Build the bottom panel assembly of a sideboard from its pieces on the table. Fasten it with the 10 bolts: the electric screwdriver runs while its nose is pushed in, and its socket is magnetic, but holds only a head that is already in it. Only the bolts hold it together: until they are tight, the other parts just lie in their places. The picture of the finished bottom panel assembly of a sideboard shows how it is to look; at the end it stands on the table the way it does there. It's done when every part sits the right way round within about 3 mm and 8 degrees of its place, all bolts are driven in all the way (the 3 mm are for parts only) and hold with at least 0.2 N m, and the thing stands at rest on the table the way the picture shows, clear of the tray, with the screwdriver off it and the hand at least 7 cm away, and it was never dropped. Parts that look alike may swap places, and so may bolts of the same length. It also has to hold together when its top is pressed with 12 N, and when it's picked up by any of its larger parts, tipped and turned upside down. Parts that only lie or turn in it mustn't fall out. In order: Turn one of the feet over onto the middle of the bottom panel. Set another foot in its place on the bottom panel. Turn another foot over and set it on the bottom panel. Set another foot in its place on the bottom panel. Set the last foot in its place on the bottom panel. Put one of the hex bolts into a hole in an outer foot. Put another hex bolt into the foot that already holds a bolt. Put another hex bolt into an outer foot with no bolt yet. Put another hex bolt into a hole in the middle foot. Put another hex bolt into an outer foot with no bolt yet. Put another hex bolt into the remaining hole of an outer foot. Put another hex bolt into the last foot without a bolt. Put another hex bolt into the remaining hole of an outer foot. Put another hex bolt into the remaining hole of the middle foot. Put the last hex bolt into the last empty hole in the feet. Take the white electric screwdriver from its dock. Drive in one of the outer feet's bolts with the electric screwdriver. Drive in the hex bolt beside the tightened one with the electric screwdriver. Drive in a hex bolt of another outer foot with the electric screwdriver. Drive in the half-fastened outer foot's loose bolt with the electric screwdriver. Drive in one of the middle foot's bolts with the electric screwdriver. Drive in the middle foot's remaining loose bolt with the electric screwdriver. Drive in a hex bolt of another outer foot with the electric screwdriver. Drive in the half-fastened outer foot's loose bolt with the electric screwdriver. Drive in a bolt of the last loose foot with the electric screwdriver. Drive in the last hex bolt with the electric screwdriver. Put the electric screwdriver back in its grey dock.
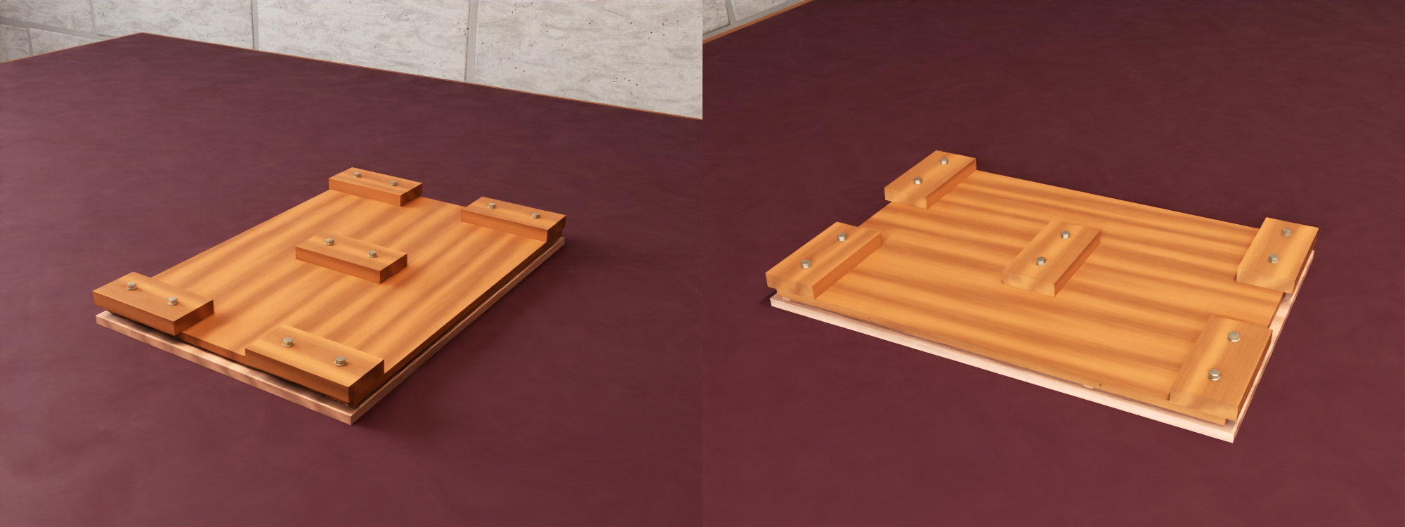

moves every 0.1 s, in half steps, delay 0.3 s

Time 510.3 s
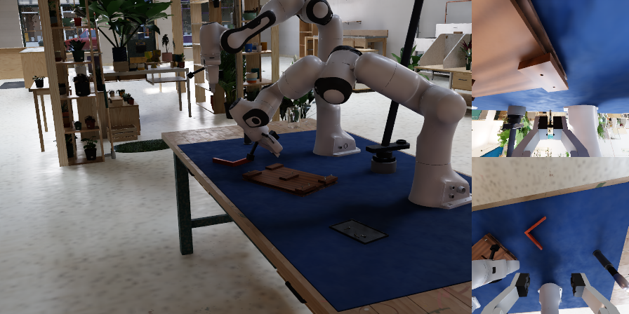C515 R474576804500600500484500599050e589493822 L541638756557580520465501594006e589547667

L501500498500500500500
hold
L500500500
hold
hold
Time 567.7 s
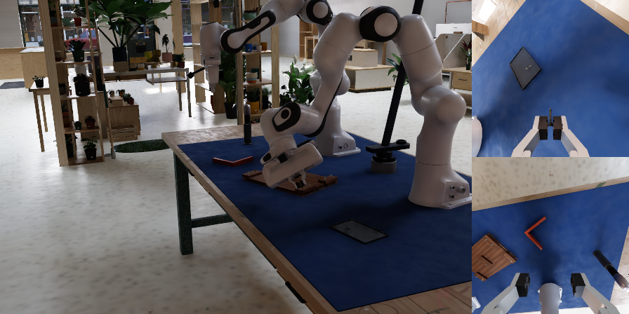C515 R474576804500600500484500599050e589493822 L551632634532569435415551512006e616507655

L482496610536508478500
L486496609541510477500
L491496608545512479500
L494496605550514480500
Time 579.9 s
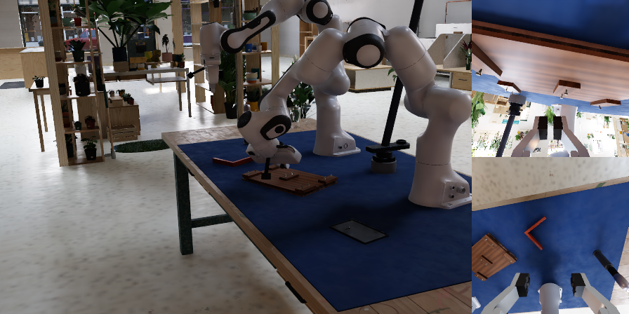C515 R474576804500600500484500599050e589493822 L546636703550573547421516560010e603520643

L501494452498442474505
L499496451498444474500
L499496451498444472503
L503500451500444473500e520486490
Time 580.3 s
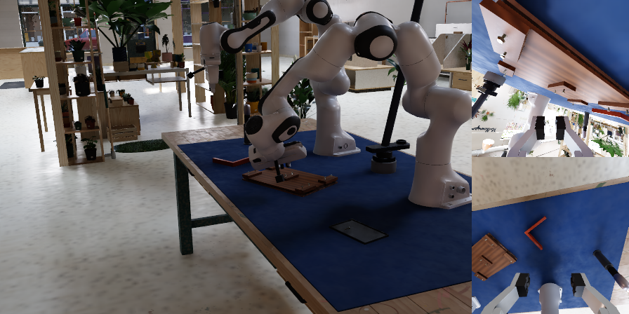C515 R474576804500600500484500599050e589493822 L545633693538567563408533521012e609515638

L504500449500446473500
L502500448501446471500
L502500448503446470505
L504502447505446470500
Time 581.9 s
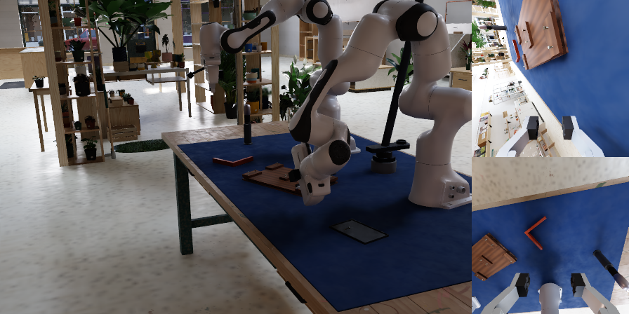C515 R474576804500600500484500599050e589493822 L550633648464554576522584451028e627505629

L522500444519448473500
L526502445519448473500
L528502444521448475500
L528502446521448475500
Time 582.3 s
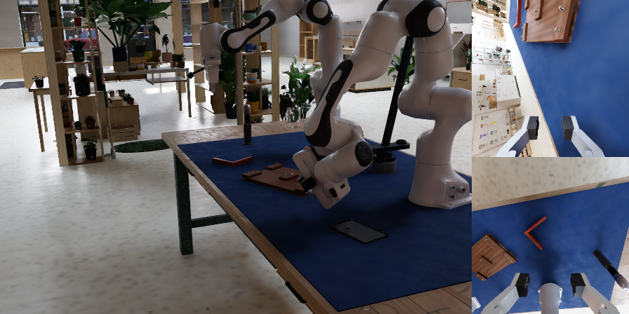C515 R474576804500600500484500599050e589493822 L555633636448554566554581477028e631503628

L529504448522448476500
L531506449524448478500
L532508451524448478500
L532510451524448478500
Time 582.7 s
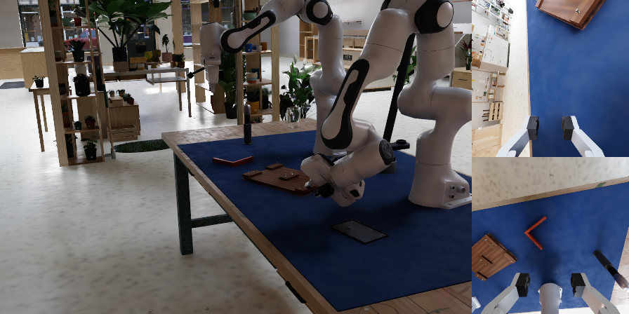C515 R474576804500600500484500599050e589493822 L560634625435556552571569514028e635500629

L534514452526448479500
L535520455527446481500
L535522457525446481500
L537522457524448483500
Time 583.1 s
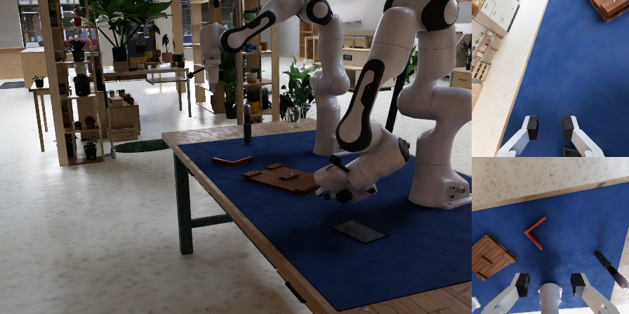C515 R474576804500600500484500599050e589493822 L567635614428559536568551553028e638499629

L538522460526448483500
L539524462528448486500
L536524465525448487500
L533522469523452488500
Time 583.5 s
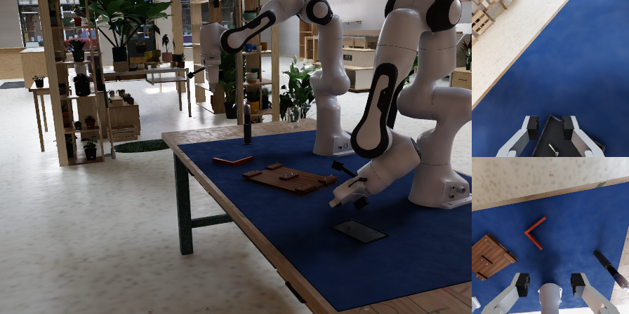C515 R474576804500600500484500599050e589493822 L575639604425564519546529584028e639500627

L527518475518462489500
L520514483513472492500
L514510490509482497500
L508504494505490497500
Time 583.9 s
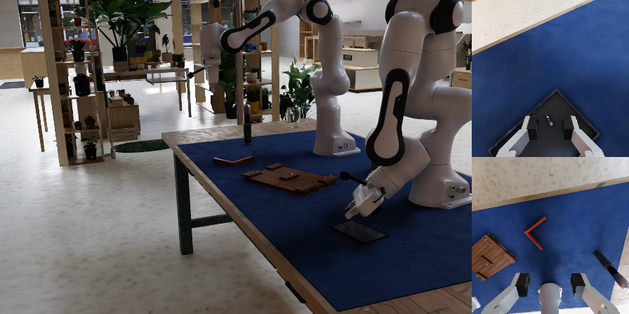C515 R474576804500600500484500599050e589493822 L582644597428569504513508599028e639501624

hold
hold
hold
hold
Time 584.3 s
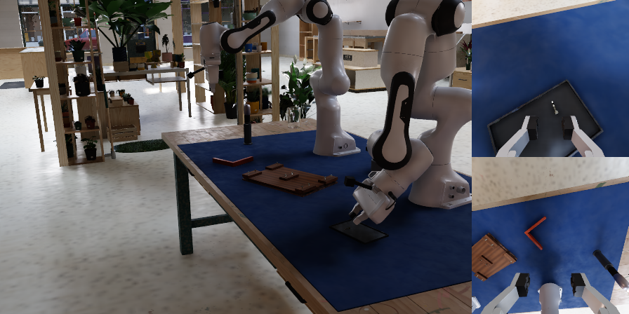C515 R474576804500600500484500599050e589493822 L586646594430572498497499600028e639502622

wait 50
L496504499
L494510500500498500500
L489518501
L485524500500496500500
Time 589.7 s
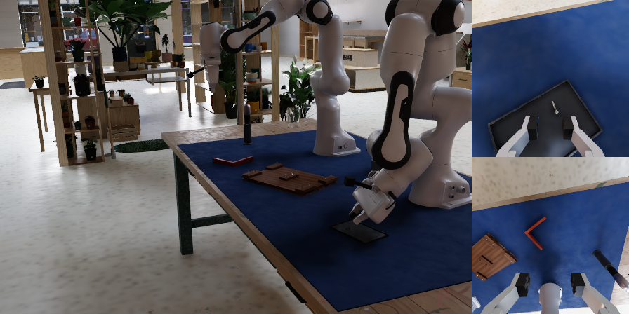C515 R474576804500600500484500599050e589493822 L585646594431572498497500600028e639502622

L487524500e487518475
L494516500
L498508499499498502500
L500506500
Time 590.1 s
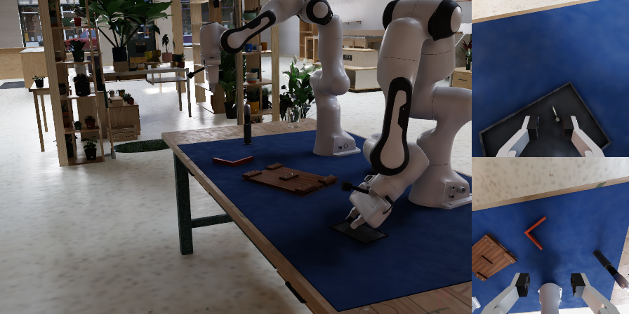C515 R474576804500600500484500599050e589493822 L583650594431572497495500600028e636504619

L500504500500500500500
L500504500
hold
hold
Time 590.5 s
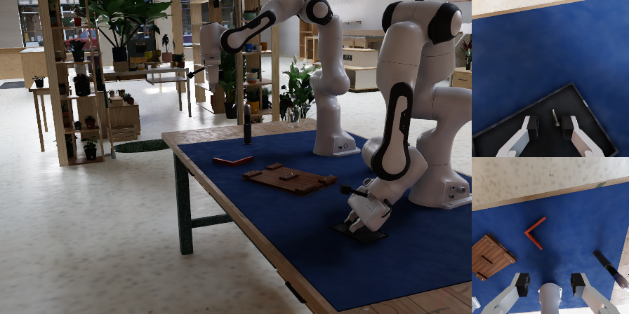C515 R474576804500600500484500599050e589493822 L582652594430572496494500600028e635506616

L500502500
L500502500500500500472
L500502500
hold
hold
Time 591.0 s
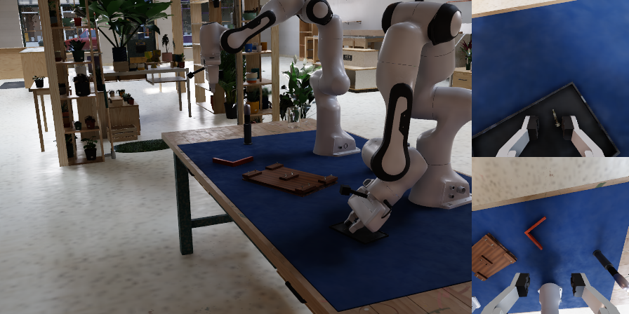C515 R474576804500600500484500599050e589493822 L582653594430572496495500600028e634507616

hold
L500500500
L500496500
L500486500
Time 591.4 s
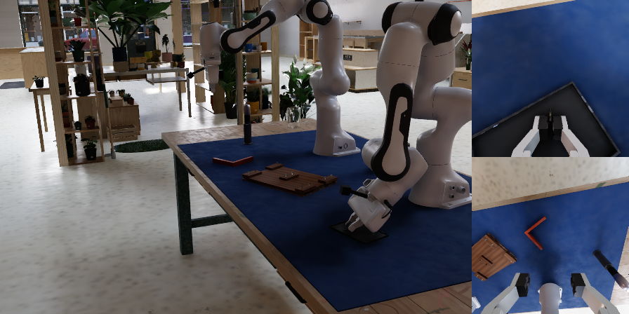C515 R474576804500600500484500599050e589493822 L583653594430572496495500600006e635507616

L498476499
L498474499
L499478502
L500486500
